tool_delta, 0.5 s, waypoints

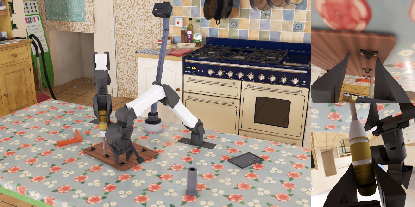R -250 637 1648, 11 47 -87, 99 0 13, 36. L -162 816 1596, -28 85 44, -83 2 -56, 56. Camera 1600, 0 32 95, 100 1 0

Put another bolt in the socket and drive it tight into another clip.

R469520469494500500490 L500499499500500500501
